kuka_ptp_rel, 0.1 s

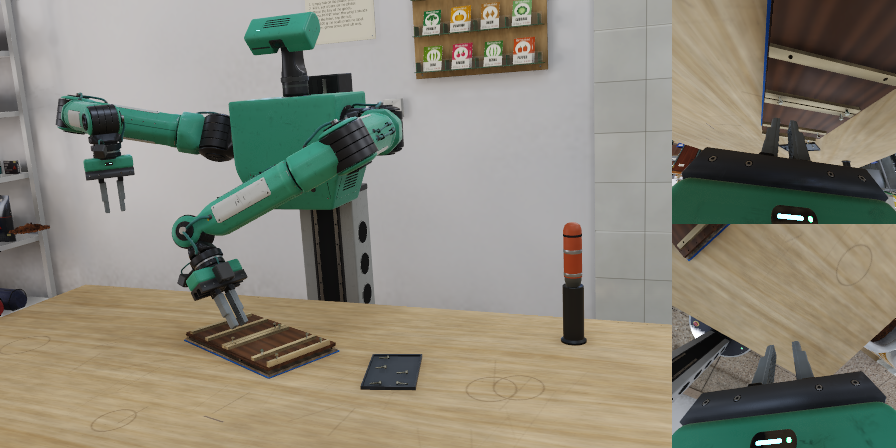R joints 119 61 -111 120 -75 87 12, 481 -294 272, -1 0 -100, 70 -71 -1, 24. L joints 92 14 -116 86 72 -93 -37, 637 133 70, 19 55 -82, -93 36 3, 13. Torso joints 597. Base. Camera 1797 937 528, -88 -43 -19, -42 90 -8

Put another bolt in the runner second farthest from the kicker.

R: PTP_REL {A1 0.20, A2 0.05, A3 0.19, A4 -0.08, A5 0.25, A6 0.29, A7 -0.08}
L: PTP_REL {A1 0.45, A2 3.62, A3 1.12, A4 1.36, A5 1.37, A6 1.79, A7 -1.00}
SET_torso({t1 -2.7})
